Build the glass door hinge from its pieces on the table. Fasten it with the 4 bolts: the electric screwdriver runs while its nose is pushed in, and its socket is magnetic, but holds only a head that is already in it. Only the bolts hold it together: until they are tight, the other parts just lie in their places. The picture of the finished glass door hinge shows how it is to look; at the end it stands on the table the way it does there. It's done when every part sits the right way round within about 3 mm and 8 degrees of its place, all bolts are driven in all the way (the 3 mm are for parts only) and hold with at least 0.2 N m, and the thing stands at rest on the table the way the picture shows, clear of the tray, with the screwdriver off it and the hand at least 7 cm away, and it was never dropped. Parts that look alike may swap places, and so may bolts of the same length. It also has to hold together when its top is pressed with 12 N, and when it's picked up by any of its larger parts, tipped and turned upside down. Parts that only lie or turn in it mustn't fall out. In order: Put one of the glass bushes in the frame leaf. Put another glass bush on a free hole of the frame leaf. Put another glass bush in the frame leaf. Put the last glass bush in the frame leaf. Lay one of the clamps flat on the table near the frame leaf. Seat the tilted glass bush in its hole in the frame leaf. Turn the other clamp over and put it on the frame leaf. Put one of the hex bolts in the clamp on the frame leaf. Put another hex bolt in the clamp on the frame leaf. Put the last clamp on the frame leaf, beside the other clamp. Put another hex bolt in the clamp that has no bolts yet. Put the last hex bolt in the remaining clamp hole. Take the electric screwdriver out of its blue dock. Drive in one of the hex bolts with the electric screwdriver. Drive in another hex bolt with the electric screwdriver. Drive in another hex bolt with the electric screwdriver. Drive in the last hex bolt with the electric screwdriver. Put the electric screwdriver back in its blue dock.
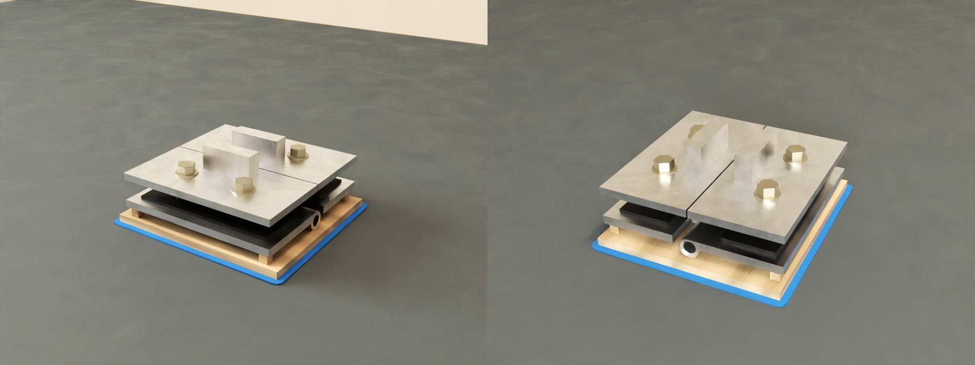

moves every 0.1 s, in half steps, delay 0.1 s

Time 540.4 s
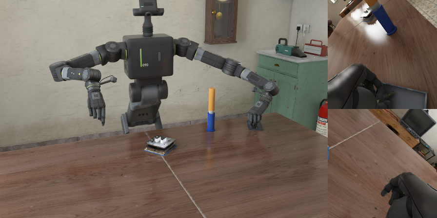C519 R427631585502600500533500406030t516516624i515578625m506544574r490540566l478539559e361586661 L623663647500600501582500557007t515469624i515437625m506456575r490460566l479461560e603597718

Lt500498500i500501500
R500498502 Lt500496500i500504500
hold
Lt500496500i500504500
Lt500496500i500505500
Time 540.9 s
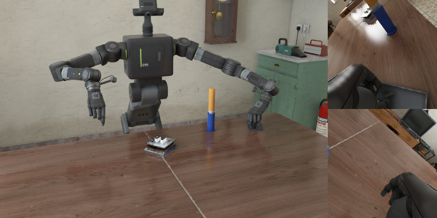C519 R427631585502600500533500406030t516516624i515578625m506544574r490540566l478539559e360586661 L623663647500600501582500557003t515466624i515440625m506456575r490460566l479461560e603597718

Lt500498500
L502502502i501503499m500501499r500500499l500500499
Lt501498499m500501497r500500498l500500498
hold
